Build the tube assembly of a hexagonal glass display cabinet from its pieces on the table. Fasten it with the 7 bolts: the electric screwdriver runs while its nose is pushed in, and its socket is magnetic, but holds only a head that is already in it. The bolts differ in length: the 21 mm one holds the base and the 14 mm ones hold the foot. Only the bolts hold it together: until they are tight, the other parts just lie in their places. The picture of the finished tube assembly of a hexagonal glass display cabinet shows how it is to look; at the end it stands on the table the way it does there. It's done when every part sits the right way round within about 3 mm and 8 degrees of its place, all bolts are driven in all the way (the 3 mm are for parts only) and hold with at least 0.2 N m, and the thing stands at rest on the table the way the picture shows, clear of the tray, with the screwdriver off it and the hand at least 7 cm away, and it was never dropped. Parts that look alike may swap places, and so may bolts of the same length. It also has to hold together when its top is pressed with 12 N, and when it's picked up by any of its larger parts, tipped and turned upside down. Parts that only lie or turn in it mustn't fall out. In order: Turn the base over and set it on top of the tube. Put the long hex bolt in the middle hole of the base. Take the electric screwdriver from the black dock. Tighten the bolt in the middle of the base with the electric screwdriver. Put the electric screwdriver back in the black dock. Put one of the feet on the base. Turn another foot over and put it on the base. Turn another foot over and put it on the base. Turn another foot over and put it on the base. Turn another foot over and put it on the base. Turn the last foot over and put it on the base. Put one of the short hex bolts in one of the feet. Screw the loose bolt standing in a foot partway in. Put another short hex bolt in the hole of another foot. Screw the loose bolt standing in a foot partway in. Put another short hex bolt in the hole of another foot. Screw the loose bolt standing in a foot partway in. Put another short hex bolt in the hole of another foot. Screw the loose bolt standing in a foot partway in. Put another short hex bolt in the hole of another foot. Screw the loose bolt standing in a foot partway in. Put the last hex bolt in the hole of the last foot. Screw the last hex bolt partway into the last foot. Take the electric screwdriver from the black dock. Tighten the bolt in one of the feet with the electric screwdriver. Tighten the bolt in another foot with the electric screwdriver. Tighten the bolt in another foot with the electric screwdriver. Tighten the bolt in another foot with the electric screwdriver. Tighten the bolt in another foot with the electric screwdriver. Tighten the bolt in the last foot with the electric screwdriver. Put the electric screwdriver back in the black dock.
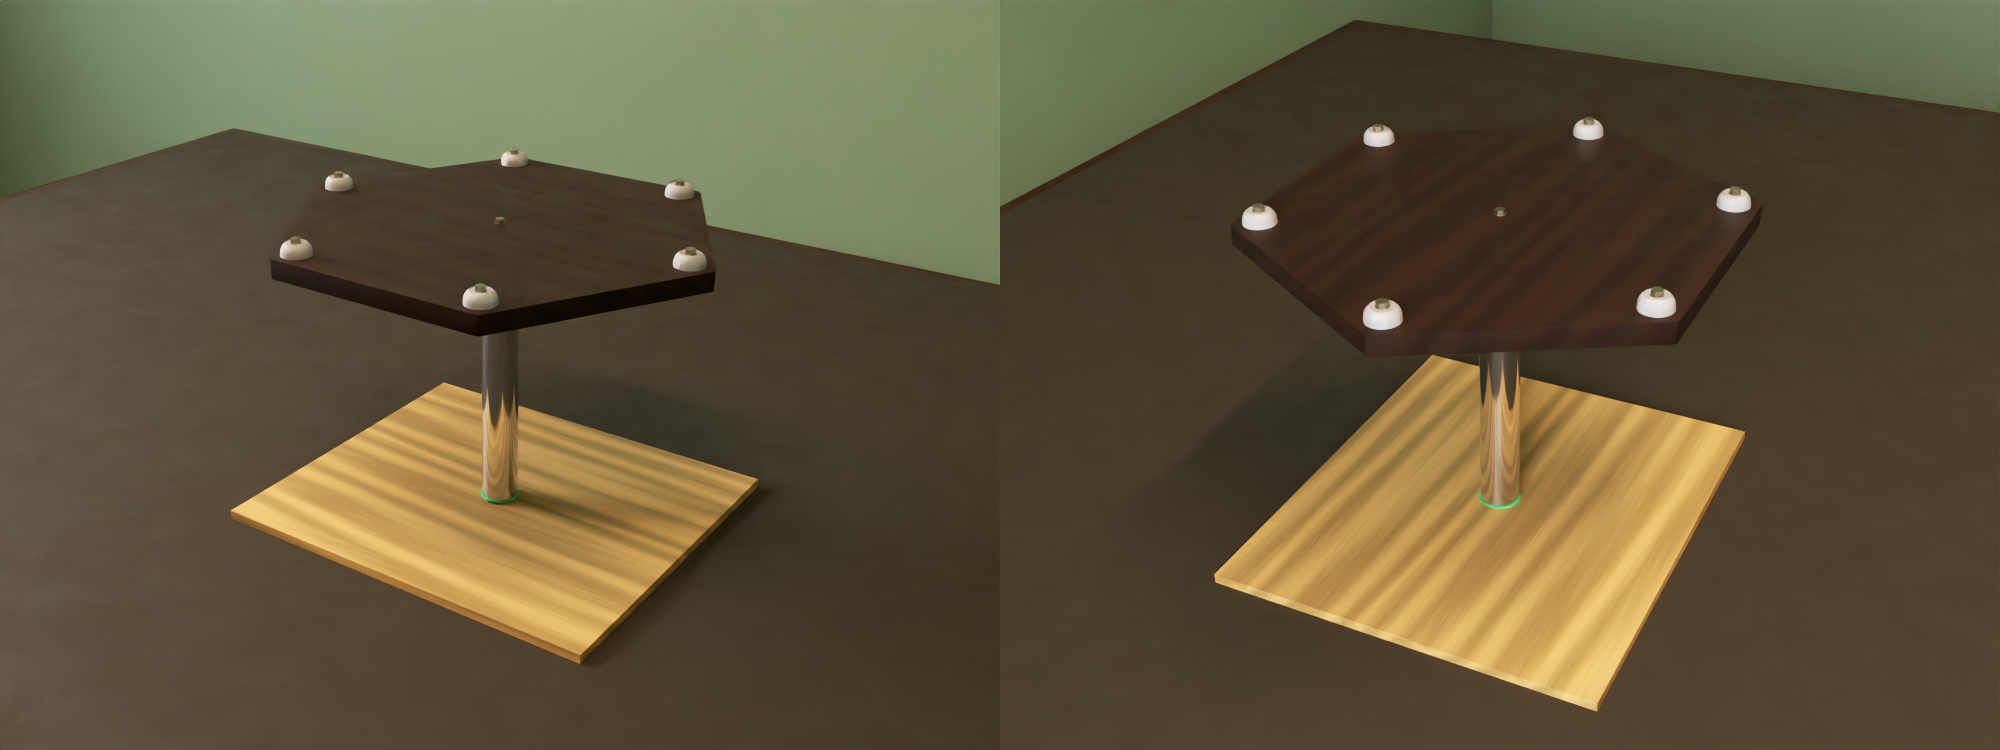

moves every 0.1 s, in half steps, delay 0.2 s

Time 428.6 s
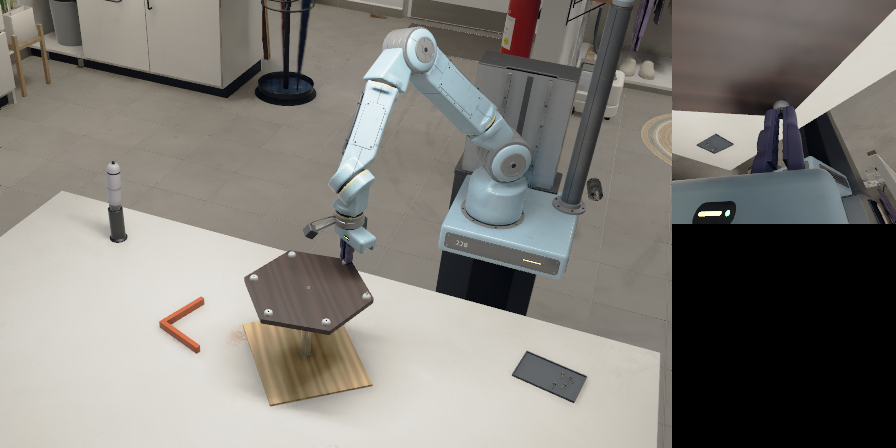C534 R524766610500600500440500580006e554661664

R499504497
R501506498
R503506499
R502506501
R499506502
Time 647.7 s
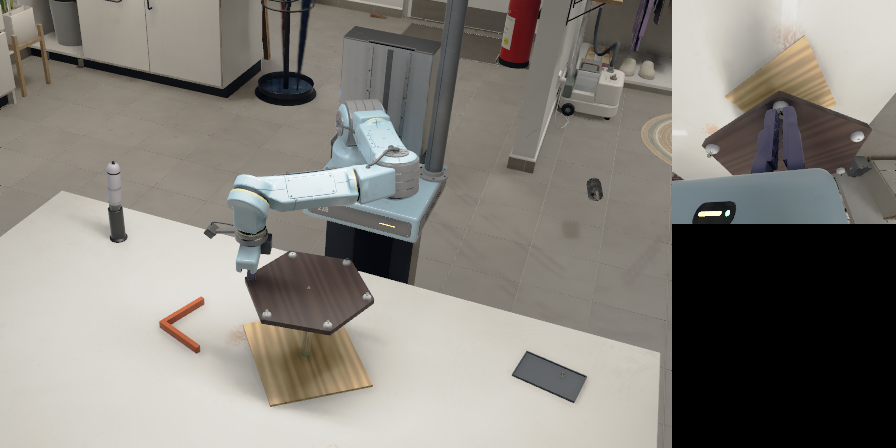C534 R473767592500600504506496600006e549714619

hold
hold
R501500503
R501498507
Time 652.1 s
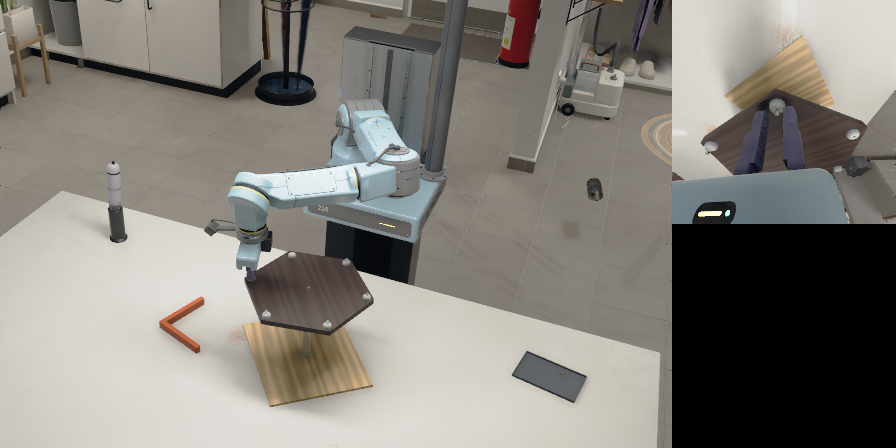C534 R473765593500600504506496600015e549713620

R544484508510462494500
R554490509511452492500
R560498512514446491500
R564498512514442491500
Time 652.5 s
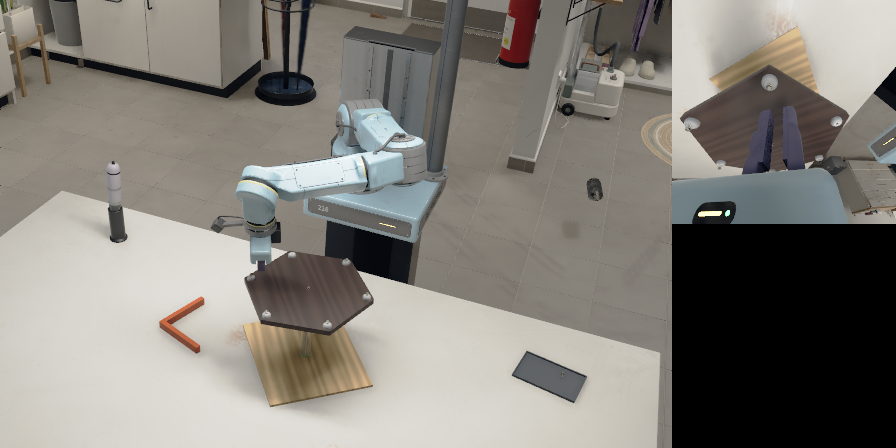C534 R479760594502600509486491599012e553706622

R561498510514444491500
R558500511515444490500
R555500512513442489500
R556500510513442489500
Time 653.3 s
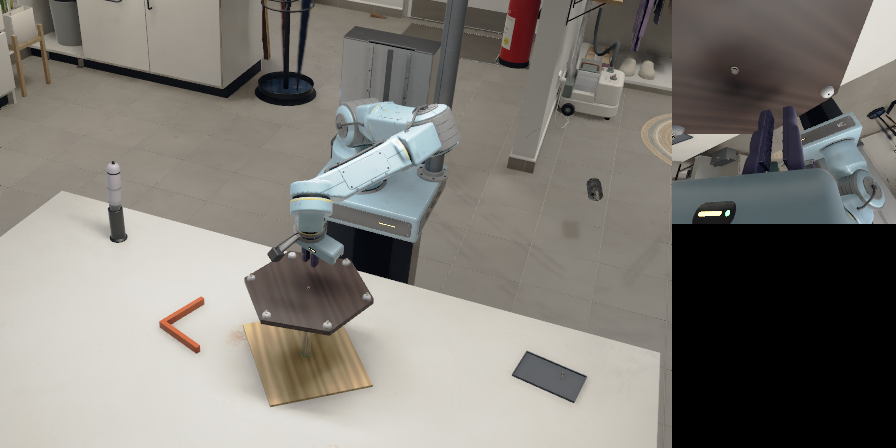C534 R505760598498595530415483550012e568692632

R552500510515442490500
R550498509516444488500
R551498507516444488500
R549500506515446490500
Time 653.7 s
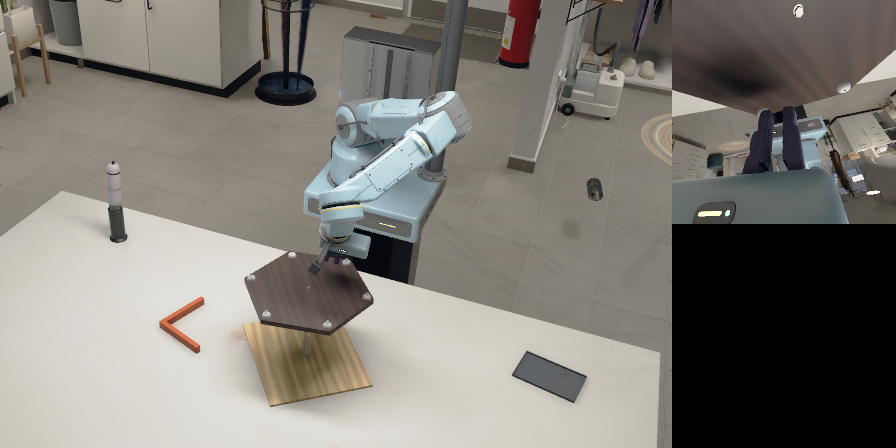C534 R516760600491592538401487509012e574687637

R548500508516446491500
R547500510516444491500
R548500508517444489500
R548498508519444490500
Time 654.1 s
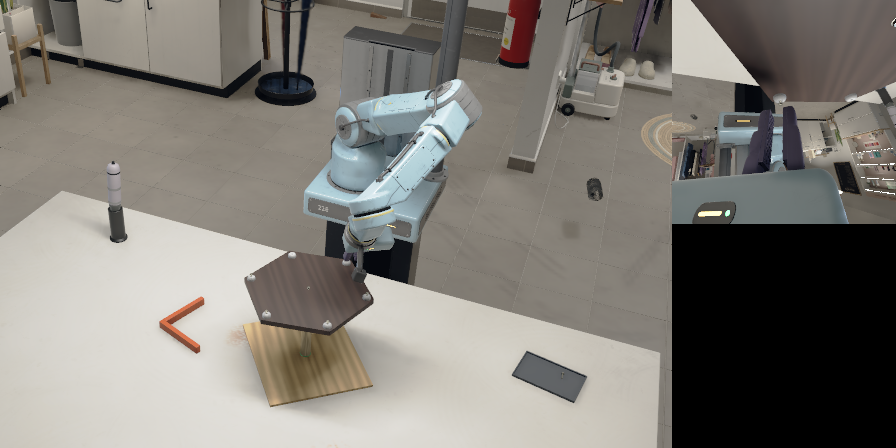C534 R527760602482589543406497467012e579683642

R546498507518446492500
R546498507518446492500
R548500508520446493500
R548500508520446493500
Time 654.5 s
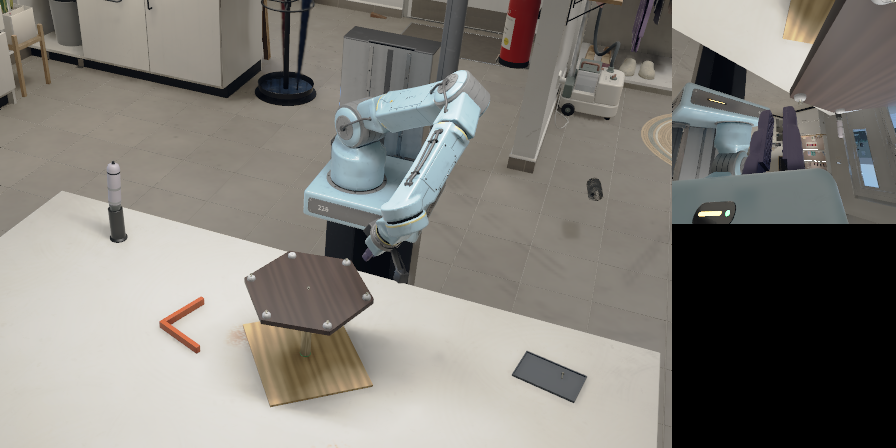C534 R537759604469585544429510431012e584680648

R547498505520446493500e522494526
R547498505520444493500
R546500504522446494500
R546502502523446494500
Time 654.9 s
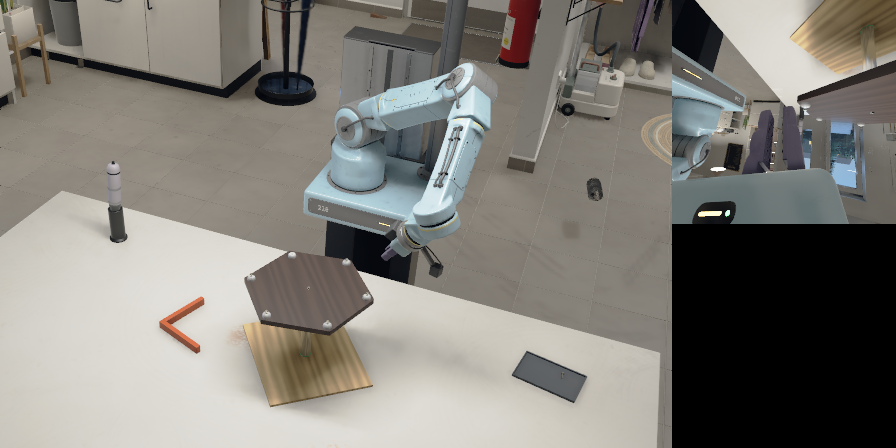C534 R548759605457581540463525410012e589678653

R544506499522446496500
R543512496523446499500
R542518493524446502500
R541522492526448503500
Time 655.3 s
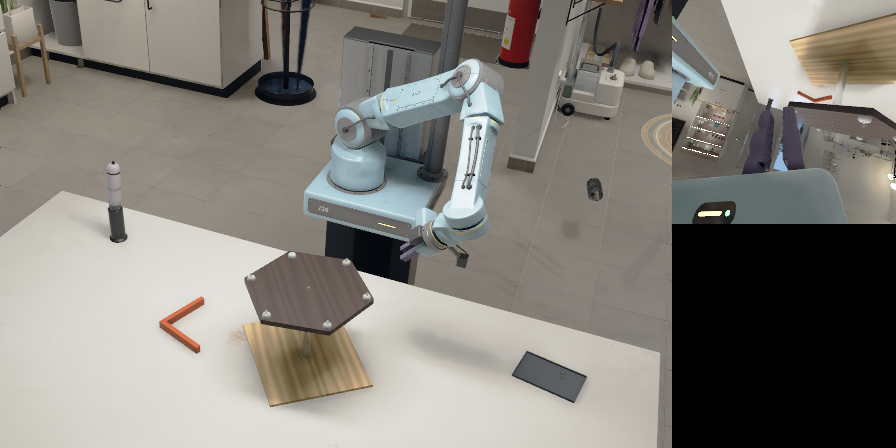C534 R558760606445577533503542409012e593677657

R541522491526448503500
R542522489528448504500
R541522491527450505500
R542524489528448506500
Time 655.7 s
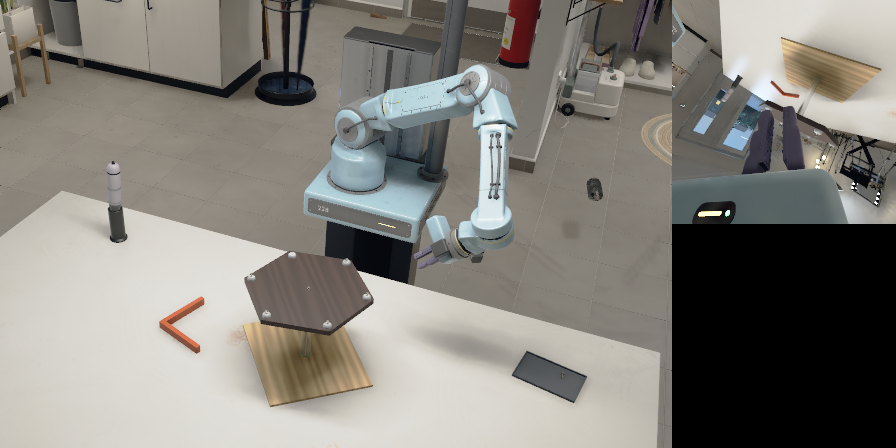C534 R567764604433571522537558427012e598681659

R543524487528448506500
R543524487528450506500
R545524488528450506500
R547524489530450507500
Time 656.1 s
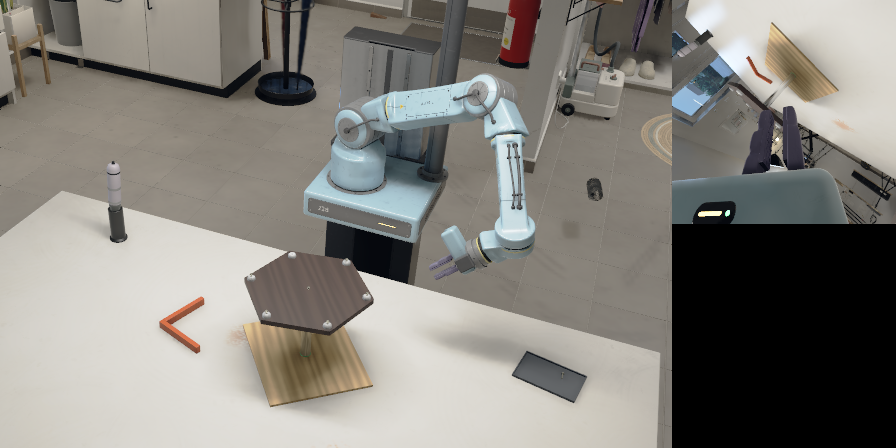C534 R576769601424564509556572460012e603686660

R548524487531450510500
R548524487531450510500
R548524487531450510500
R548524487528452511500
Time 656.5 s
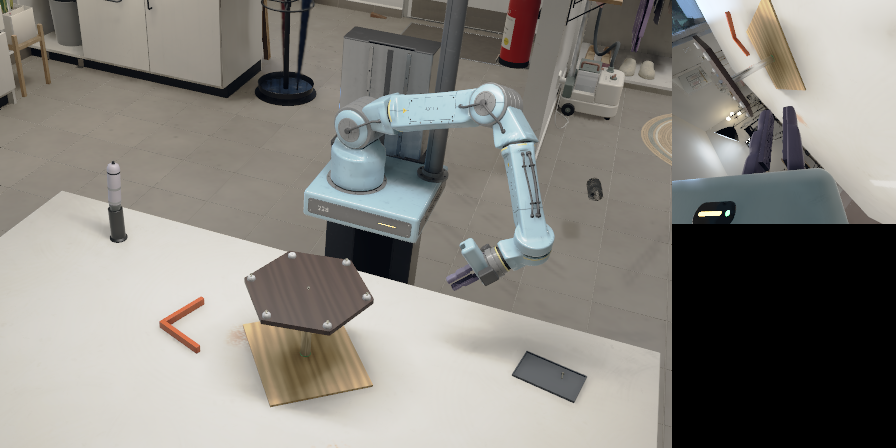C534 R586774598420559493560580501012e607691661

R551528486530452512500
R552528485531452514500
R551528486531452514500
R552528487529452513500
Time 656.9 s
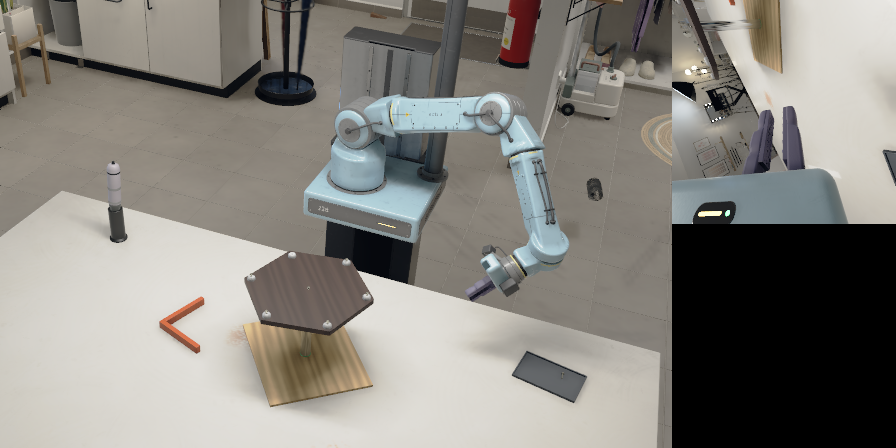C534 R597779595421557477545580540012e611697663

R552528487528452515500
R553528486527452517500
R555528487529450518500
R557528488528450520500
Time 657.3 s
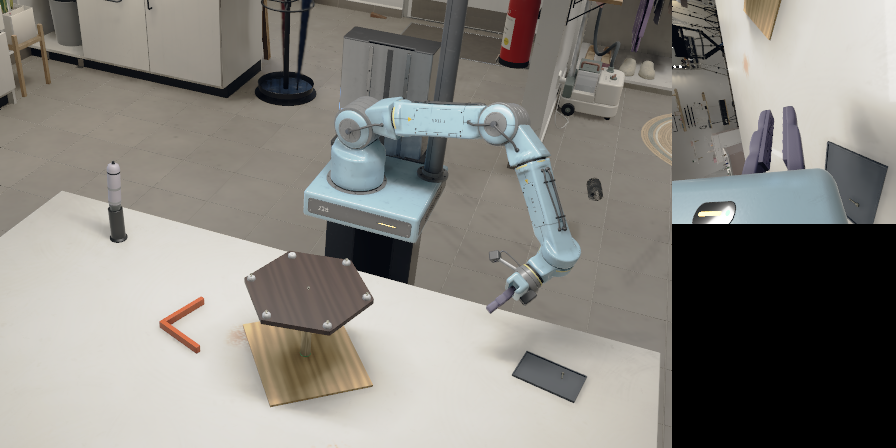C534 R608786592426555462516570569012e614703664

R557530488526452519500
R557530488525452521500
R557530488525452521500
R561532488524450522500
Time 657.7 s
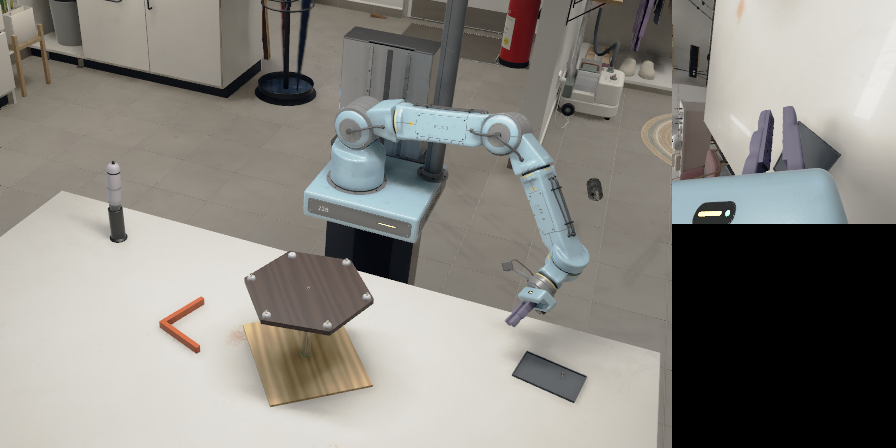C534 R620792589435555448479553582012e617710664

R559532487522450523500
R561532488520450522500
R564532487519450524500
R564534487516450525500
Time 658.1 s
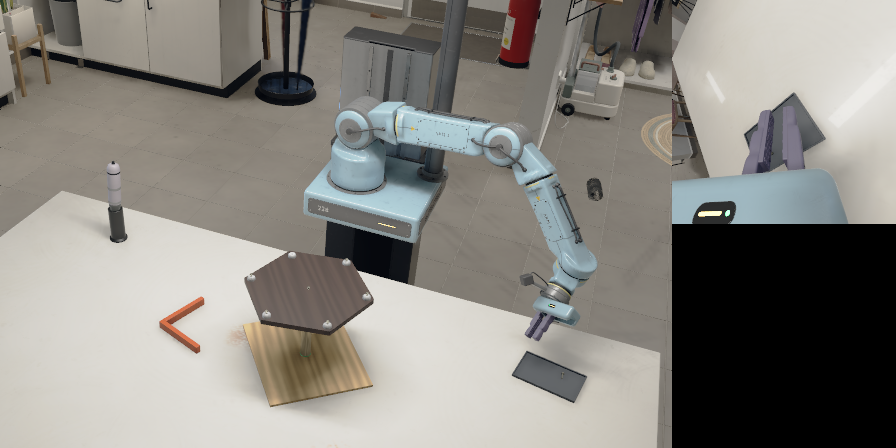C534 R633799586447555436442531575012e619717665

R562534486514454524500
R552534487512460520500
R537530490509470514500
R521524495505482507500
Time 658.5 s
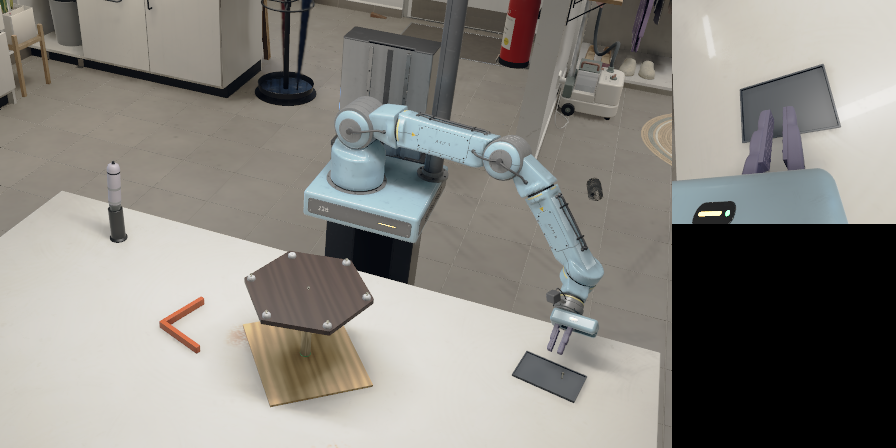C534 R647806583462556427414509551012e620726664

R511516497503490504500
R503508499
R500502500
hold
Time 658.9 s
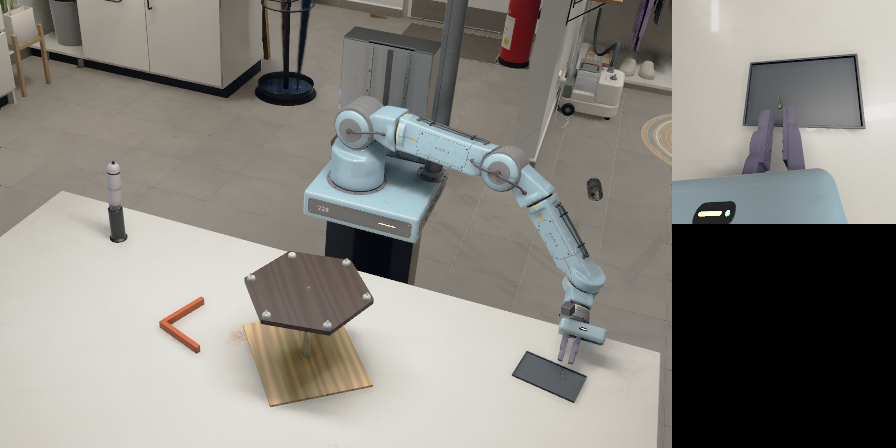C534 R653811582470557424407500537012e620732664

hold
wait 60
R499502497
R496504491
R495508484
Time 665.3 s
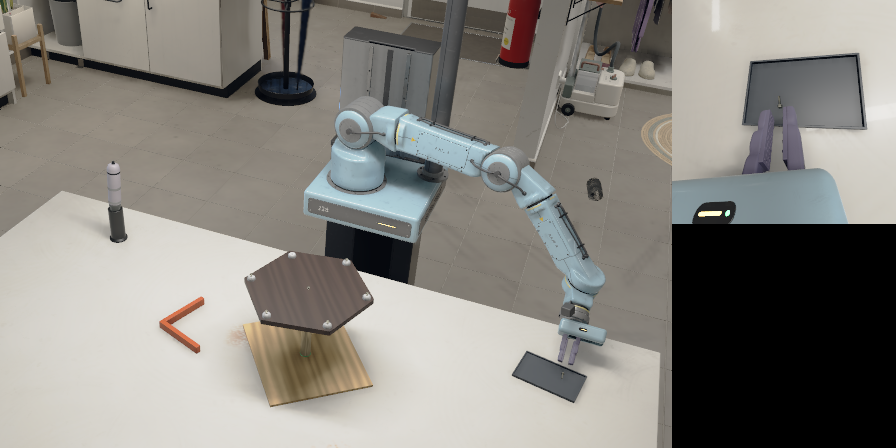C534 R653811582470557424407500537012e620732664

R494512478
R495512479
R496512486
R498508495
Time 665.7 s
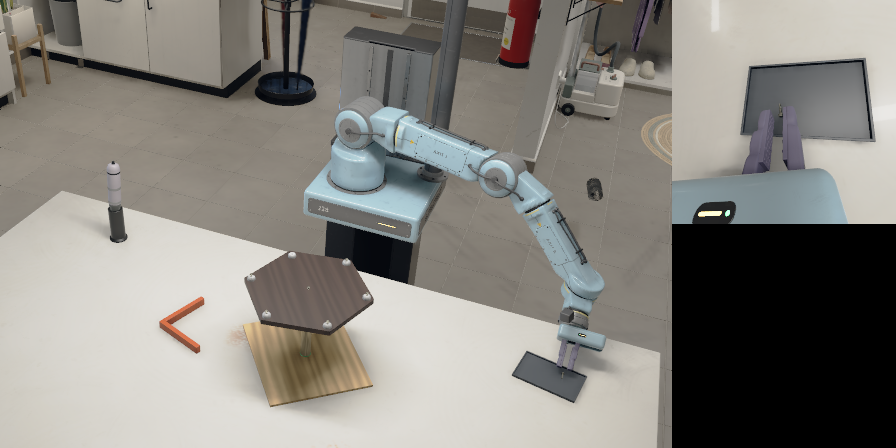C534 R651814578470557424407500537012e618735662

hold
hold
hold
hold
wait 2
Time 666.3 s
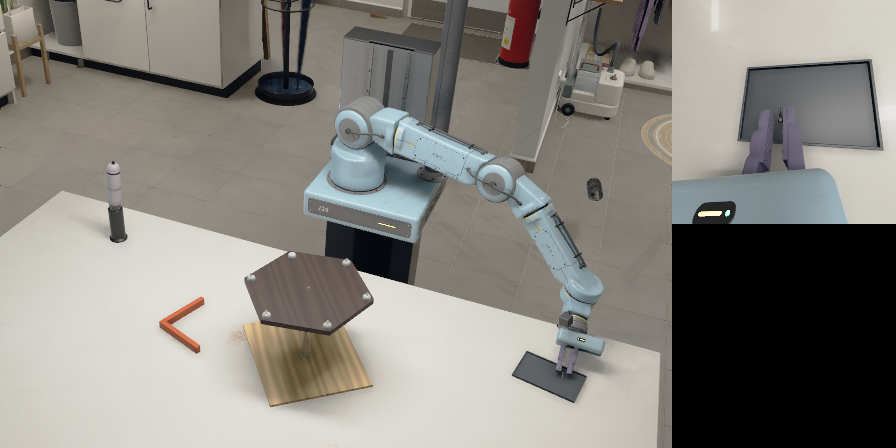C534 R651815577470557424407500537012e618738661

R501502498
R501504498
R500506500
R500506500
R500506500
R500504500
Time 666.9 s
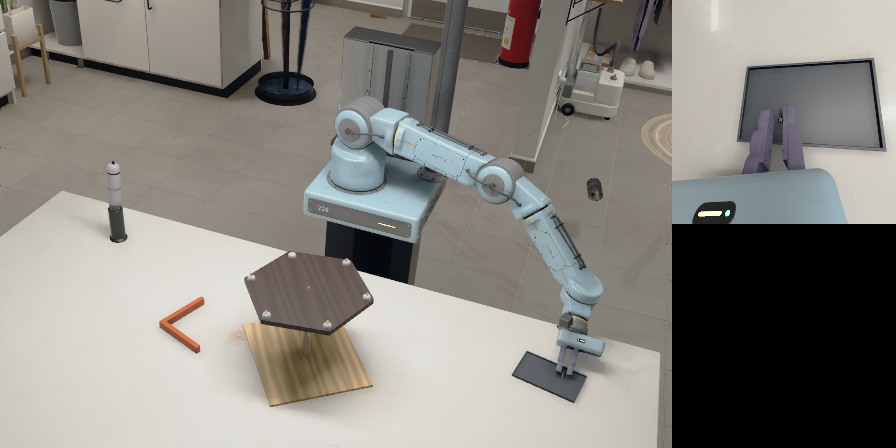C534 R651816577470557424407500537012e617739661

R500500500
hold
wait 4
R500500500500500500488
hold
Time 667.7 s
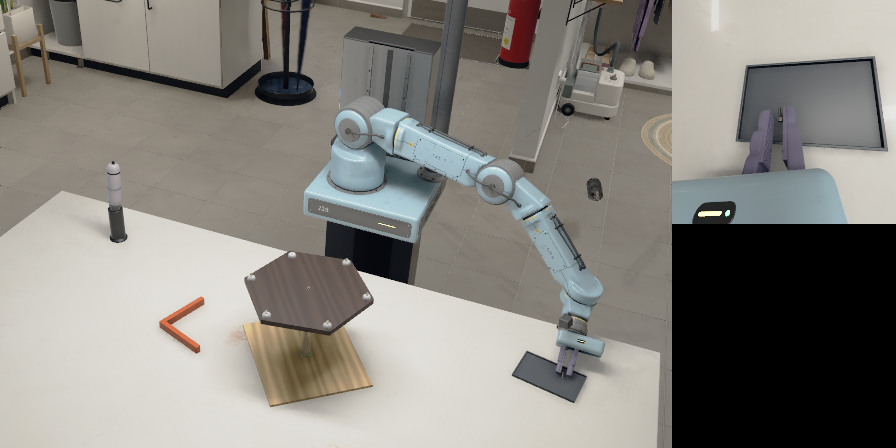C534 R651816577470557424407500537012e617740661

hold
hold
hold
hold
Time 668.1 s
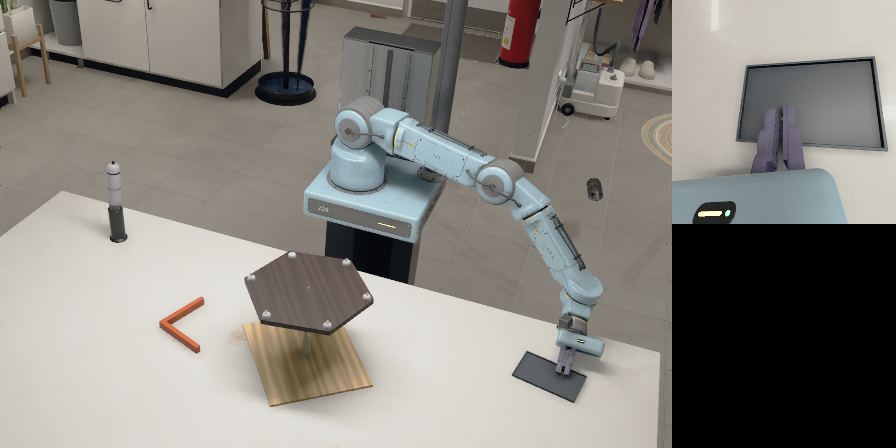C534 R651816577470557424407500537006e617739661

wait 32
R500498500
R500490500
R495480502501502498500
R483468507504502497500
R466458513507504499500
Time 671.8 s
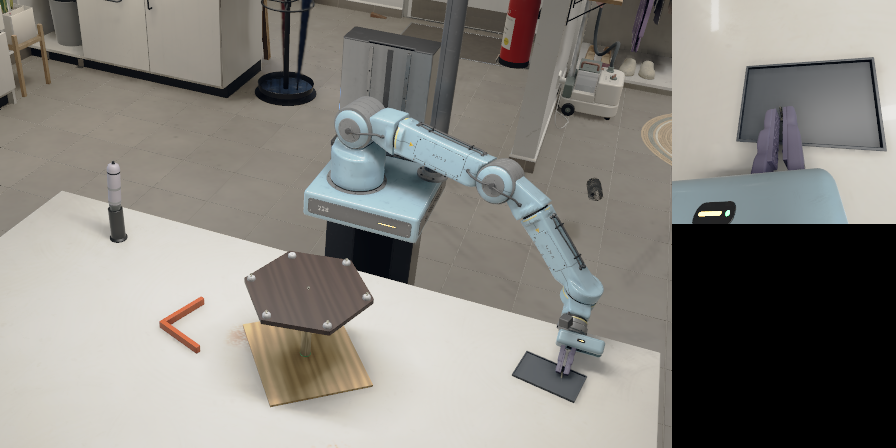C534 R651815577470557424407500537006e617739661

R447450522511506497500
R431448526514510496500
R420446530516510495500
R417446532517510493500
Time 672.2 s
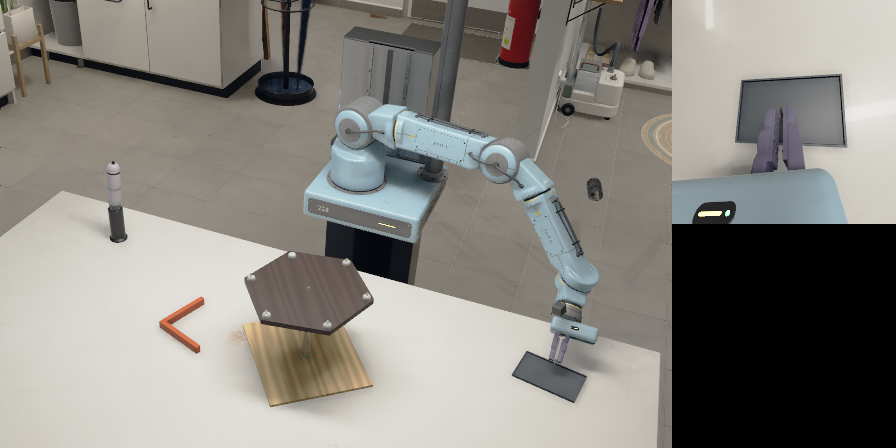C534 R644807580469561427408500539006e617722661

R412444532517512493500
R412446532517512493500
R414448533517510493500
R416446534516510495500
